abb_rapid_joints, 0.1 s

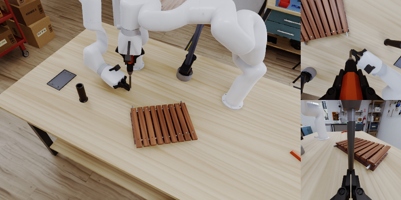R joints -45 17 14 155 62 77 -170, 321 -244 76, 11 97 -23, 99 -11 0, 2. L joints 43 30 31 72 -14 81 -84, 324 -220 282, -1 -1 -100, 40 -92 1, 30. Camera 958 134 887, -59 -21 -78, -42 90 8
T_ROB_R: MoveAbsJ [-45.5,17.3,14.2,154.9,61.8,76.8,-170.4], vmax, fine, tool0;
T_ROB_R: g_MoveTo 1.7;
T_ROB_L: MoveAbsJ [43.2,30.0,30.6,71.5,-14.1,81.4,-84.1], vmax, fine, tool0;
T_ROB_L: g_MoveTo 30.5;

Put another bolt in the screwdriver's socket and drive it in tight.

T_ROB_R: MoveAbsJ [-45.6,17.3,14.2,154.9,61.8,77.2,-170.4], vmax, fine, tool0;
T_ROB_R: g_MoveTo 0.0;
T_ROB_L: MoveAbsJ [42.9,30.0,30.7,72.5,-14.0,80.6,-84.1], vmax, fine, tool0;
T_ROB_L: g_MoveTo 0.0;
